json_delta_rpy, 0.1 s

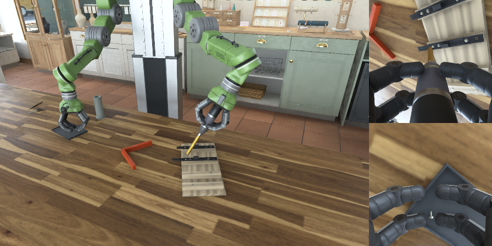R 475 -194 27, 8 2 -100, 28 -96 0, 10, tips 18 -13 131, 18 13 131, -18 13 131, -18 -13 131. L 564 405 162, 14 -46 -88, 12 89 -45, 14, tips 19 15 129, 18 -14 130, -18 -9 129, -18 11 129. Base. Camera 1368 530 589, -86 -21 -46, -23 97 -1

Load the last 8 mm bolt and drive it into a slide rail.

{"left": {"position": {"x": 1.4, "y": -0.3, "z": -0.1}, "grip": 0.00}, "base": {"forward": -0.5, "left": 0.0, "turn_left": 0.0}}
